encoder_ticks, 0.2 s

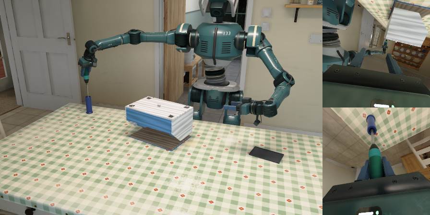R joints 84 88 -92 53 -111 77 -100, 282 -811 270, -16 -42 -90, 94 -35 0, 34. L joints 44 35 -48 62 -48 97 81, 447 143 228, -41 -90 -17, 91 -41 0, 60. Torso joints 481. Base. Camera 1869 270 757, -88 -31 -36, -33 94 0
3001,3048,996,2656,784,2929,915,34,2551,2446,1499,2751,1502,3154,2966,60,481,0,0,2048

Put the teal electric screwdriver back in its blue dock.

2957,3040,972,2649,818,2877,936,1,2551,2446,1499,2751,1502,3154,2966,60,481,0,0,2048
